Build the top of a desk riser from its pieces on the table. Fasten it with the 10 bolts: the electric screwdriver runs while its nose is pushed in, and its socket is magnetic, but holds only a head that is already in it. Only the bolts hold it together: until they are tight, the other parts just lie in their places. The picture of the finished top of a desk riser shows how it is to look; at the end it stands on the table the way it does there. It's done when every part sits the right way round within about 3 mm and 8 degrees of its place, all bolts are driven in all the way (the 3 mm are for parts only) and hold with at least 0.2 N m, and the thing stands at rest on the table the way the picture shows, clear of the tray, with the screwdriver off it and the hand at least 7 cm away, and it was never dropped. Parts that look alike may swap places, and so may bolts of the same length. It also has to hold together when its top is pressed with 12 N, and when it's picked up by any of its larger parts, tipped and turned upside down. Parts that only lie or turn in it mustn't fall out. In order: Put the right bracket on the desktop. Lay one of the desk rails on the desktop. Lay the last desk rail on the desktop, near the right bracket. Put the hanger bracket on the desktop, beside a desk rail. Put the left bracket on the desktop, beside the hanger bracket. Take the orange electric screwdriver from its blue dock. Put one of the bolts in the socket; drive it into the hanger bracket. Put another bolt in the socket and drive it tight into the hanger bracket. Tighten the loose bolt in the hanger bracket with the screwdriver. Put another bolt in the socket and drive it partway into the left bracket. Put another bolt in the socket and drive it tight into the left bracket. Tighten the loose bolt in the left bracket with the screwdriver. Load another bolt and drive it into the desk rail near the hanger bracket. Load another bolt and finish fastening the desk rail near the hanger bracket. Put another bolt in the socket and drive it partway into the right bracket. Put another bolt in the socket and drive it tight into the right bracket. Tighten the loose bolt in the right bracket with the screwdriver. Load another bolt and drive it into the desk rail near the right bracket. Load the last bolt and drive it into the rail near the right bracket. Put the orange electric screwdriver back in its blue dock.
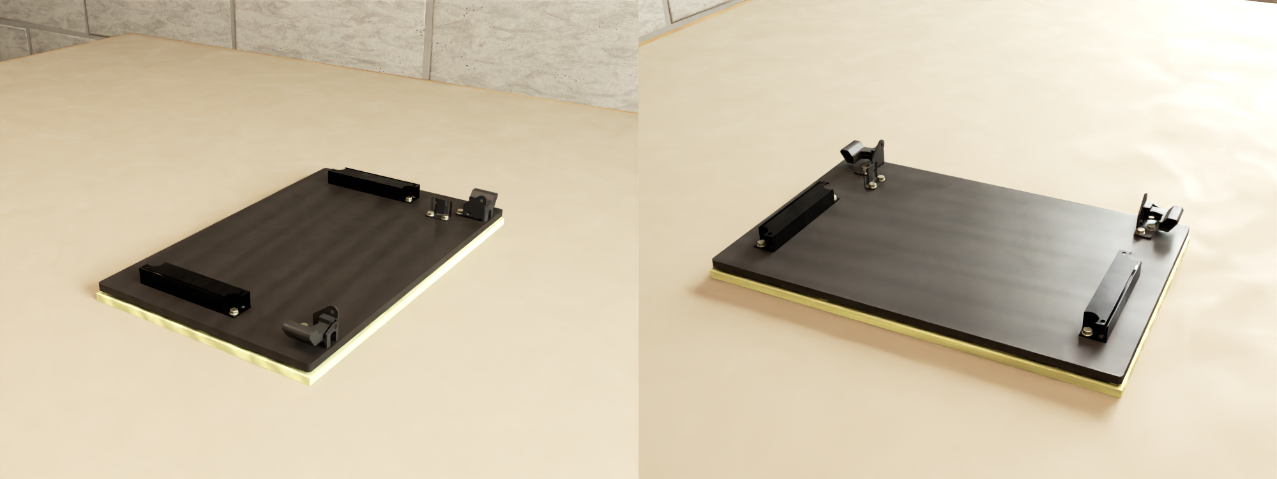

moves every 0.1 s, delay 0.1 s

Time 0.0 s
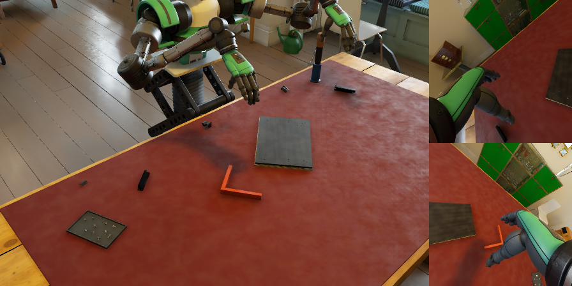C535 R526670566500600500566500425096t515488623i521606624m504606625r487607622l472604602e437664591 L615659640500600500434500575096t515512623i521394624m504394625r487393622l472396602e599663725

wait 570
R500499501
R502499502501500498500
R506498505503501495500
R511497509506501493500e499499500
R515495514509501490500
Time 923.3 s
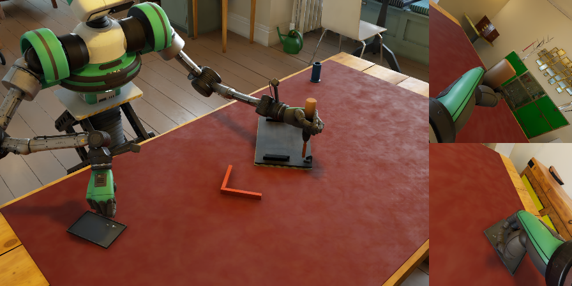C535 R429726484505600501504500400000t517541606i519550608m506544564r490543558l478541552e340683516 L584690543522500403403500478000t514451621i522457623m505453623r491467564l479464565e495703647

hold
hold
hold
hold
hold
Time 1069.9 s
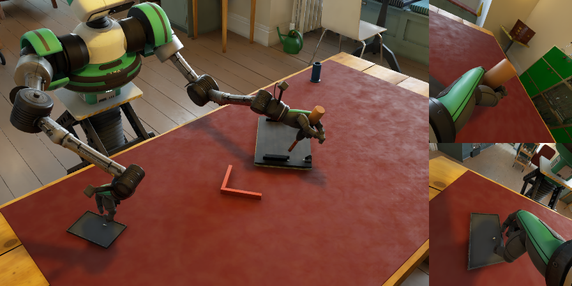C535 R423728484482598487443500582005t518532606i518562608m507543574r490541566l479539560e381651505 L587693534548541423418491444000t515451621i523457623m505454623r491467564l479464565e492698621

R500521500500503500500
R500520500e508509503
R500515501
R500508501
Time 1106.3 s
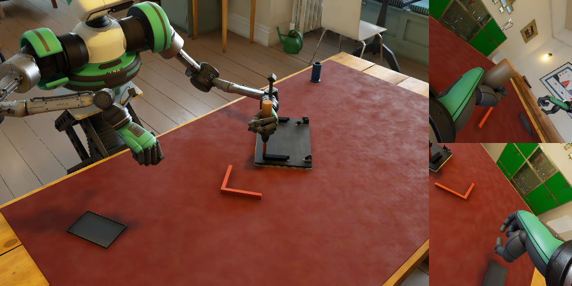C535 R456692501500600500590500457004t518533607i518561608m507544574r490540566l479539560e349648504 L534695554422502437437500578000t515451621i523457623m505454623r491467563l479464565e493703658

hold
hold
hold
L500503500
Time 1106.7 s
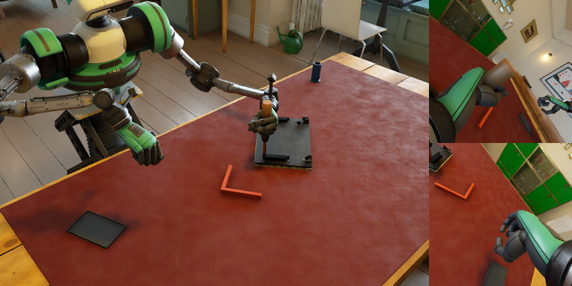C535 R456692501500600500590500457004t518533607i518561608m507544574r490540566l479539560e349648504 L534695554422502437437500578000t515451621i523457623m505454623r491467563l479464565e493703658

hold
hold
hold
L501503500
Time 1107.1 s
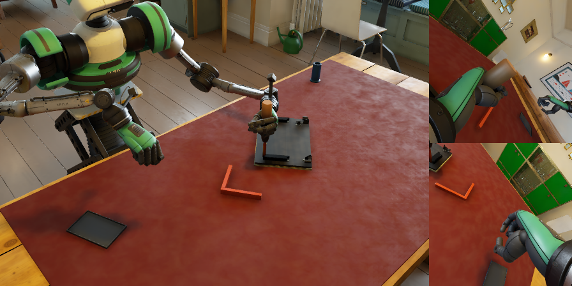C535 R456692501500600500590500457004t518533607i518561608m507544574r490540566l479539560e349648504 L534695554422502437437500578000t515451621i523457623m505454623r491467563l479464565e493703658

hold
L500503500
hold
hold
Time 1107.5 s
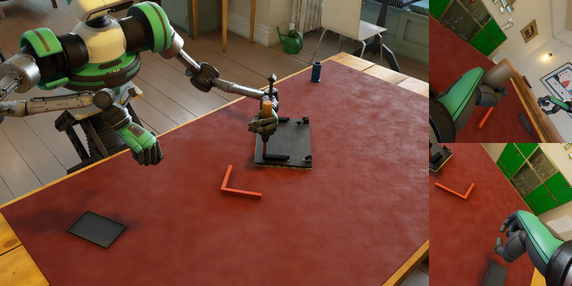C535 R456692501500600500590500457004t518533607i518561608m507544574r490540566l479539560e349648504 L534695554422502437437500578000t515451621i523457623m505454623r491467563l479464565e493703658

hold
hold
L500503500
hold
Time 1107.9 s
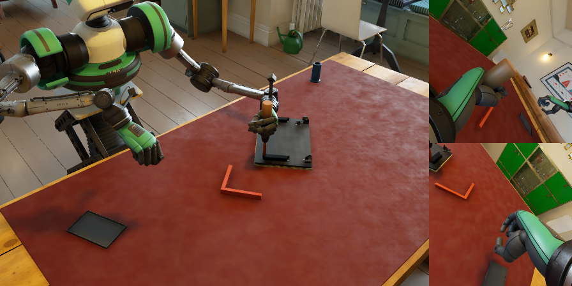C535 R456692501500600500590500457004t518533607i518561608m507544574r490540566l479539560e349648504 L534695554422502437437500578000t515451621i523457623m505454623r491467563l479464565e493703658

hold
L500503500
hold
hold
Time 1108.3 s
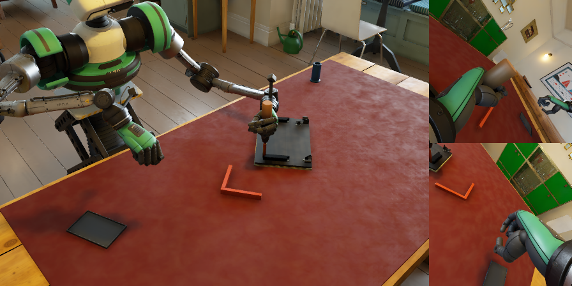C535 R456692501500600500590500457004t518533607i518561608m507544574r490540566l479539560e349648504 L534695554422502437437500578000t515451621i523457623m505454623r491467563l479464565e493703658

hold
hold
L500503500
hold
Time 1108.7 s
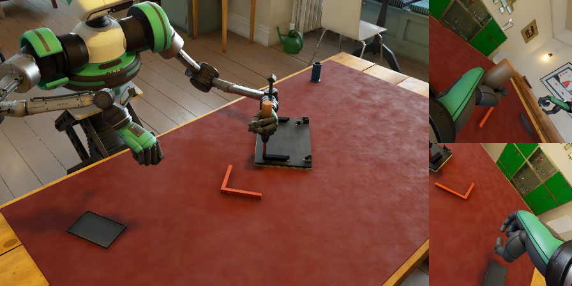C535 R456692501500600500590500457004t518533607i518561608m507544574r490540566l479539560e349648504 L534695554422502437437500578000t515450621i523456623m505454623r491467563l479464566e493703658

L500503500
hold
hold
hold
